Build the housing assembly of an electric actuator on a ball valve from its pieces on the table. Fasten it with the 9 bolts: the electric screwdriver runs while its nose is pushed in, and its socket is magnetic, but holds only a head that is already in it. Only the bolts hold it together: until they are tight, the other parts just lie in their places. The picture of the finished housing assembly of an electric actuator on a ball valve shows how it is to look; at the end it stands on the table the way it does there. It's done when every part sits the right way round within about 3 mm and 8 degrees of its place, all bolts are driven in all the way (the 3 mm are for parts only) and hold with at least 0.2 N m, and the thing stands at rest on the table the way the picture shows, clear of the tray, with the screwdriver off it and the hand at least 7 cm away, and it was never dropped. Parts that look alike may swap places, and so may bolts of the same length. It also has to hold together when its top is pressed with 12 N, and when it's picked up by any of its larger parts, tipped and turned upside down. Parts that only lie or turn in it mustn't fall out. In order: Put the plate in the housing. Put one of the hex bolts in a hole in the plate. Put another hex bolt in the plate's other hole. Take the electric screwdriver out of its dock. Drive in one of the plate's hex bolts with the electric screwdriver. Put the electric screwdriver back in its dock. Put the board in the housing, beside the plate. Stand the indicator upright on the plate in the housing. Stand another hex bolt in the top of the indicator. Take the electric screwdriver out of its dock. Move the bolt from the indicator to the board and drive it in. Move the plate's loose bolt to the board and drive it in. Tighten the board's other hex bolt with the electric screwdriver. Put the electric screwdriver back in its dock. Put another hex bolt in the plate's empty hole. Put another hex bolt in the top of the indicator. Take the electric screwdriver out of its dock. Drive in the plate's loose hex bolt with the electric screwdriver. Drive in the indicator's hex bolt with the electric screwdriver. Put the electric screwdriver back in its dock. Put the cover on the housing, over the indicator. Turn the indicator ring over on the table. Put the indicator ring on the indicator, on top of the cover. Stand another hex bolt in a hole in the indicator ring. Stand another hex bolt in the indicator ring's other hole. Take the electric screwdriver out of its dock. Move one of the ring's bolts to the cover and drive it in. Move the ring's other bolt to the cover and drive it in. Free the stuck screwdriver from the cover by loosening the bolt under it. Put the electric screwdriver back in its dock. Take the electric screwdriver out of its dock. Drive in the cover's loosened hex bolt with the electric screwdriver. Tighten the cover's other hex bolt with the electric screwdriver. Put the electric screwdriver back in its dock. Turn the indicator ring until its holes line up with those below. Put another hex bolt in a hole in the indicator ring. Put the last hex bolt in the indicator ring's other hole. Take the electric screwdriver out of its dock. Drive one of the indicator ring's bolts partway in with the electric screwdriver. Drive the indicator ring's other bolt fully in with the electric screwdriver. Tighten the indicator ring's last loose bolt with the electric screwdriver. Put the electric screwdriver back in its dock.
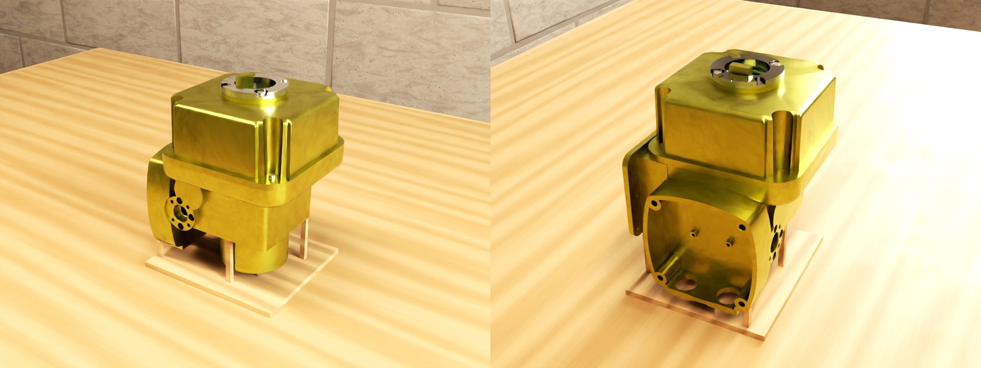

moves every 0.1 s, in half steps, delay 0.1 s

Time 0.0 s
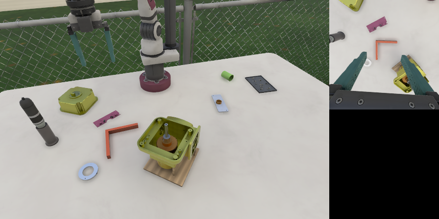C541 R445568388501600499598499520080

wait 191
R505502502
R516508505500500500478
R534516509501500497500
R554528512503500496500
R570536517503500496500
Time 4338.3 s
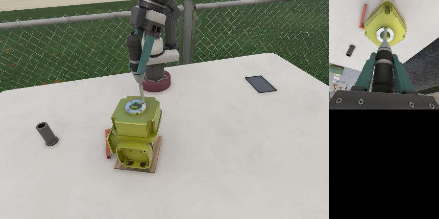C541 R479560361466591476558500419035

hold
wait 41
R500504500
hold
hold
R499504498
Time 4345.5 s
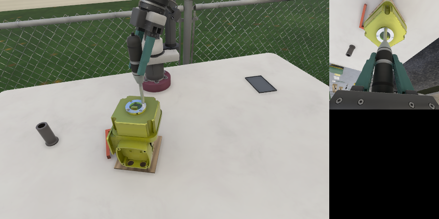C541 R479561361466591475558500419035

hold
hold
hold
hold
hold
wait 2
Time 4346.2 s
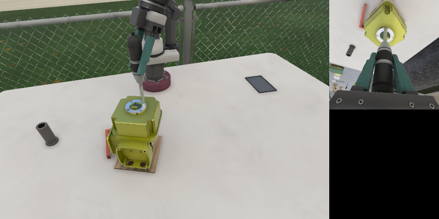C541 R479561361466591475558500419035

hold
hold
hold
hold
hold
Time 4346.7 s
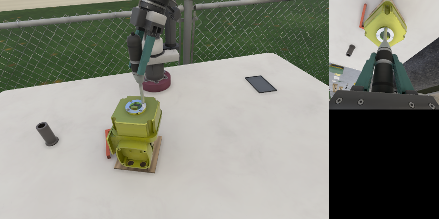C541 R479561361466591475558500419035

hold
hold
hold
hold
hold
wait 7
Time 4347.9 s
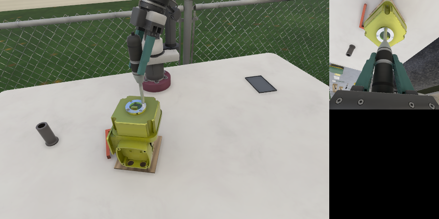C541 R479561361466591475558500419035

hold
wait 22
R500498500
hold
R500496500
R500492500
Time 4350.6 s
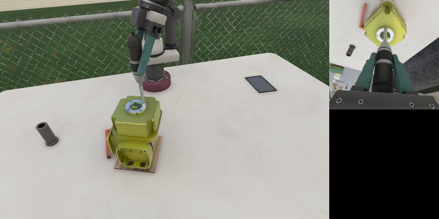C541 R479561361466591475558500419035

R499490498
R499490498
R500492500
R500492500
hold
